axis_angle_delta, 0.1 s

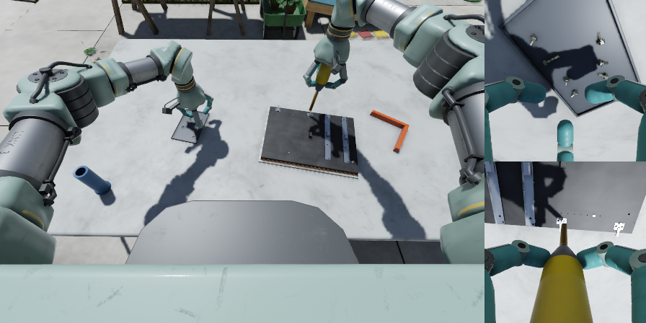R 657 -247 919, 0 0 -100, 60 80 0, 28, tips 0 -25 132, 18 10 132, -17 11 132. L 628 155 793, 7 -8 -99, 28 96 -6, 43, tips 0 30 133, 26 -15 133, -26 -15 133. Base. Head 0 59. Camera 97 -1 1368, 52 0 -86, 0 -100 0

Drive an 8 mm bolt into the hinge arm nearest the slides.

right position: 0.0 0.0 -0.1; gripper: 1.3; thumb: 0.1 2.1 -1.6; index: -2.6 -1.8 -2.6; middle: 2.1 -1.4 -1.8
left position: 0.0 0.0 0.0; gripper: 4.4; thumb: 0.0 0.0 0.0; index: 0.0 0.0 0.0; middle: 0.0 0.0 0.0
base: 0.0 0.0 0.0
